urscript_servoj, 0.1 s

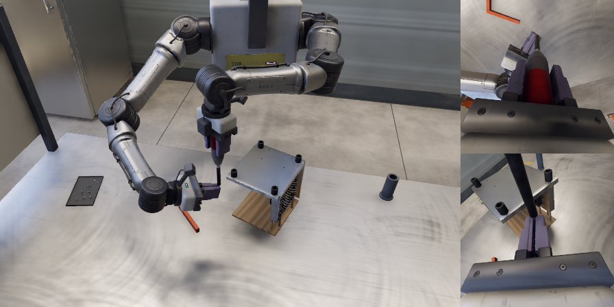R joints 57 40 -67 72 143 -76 87, 557 -160 221, -25 94 -24, 97 26 0, 2. L joints 94 -10 -81 58 88 -99 16, 552 -147 380, 1 0 -100, 80 61 1, 34. Torso joints 369. Base. Camera 1281 -154 960, -77 4 -64, 6 100 -1
servoj([1.0006, 0.6923, -1.1637, 1.2590, 2.5009, -1.3220, 1.5206]) # right
rq_move(250) # right
servoj([1.6479, -0.1770, -1.4078, 1.0074, 1.5390, -1.7327, 0.2718]) # left
rq_move(164) # left
set_torso([0.369])
set_base([0.000, 0.000, 0.0000])

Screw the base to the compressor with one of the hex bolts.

servoj([1.0001, 0.6967, -1.1636, 1.2671, 2.4999, -1.3190, 1.5247]) # right
rq_move(255) # right
servoj([1.6479, -0.1774, -1.4048, 1.0041, 1.5419, -1.7330, 0.2701]) # left
rq_move(255) # left
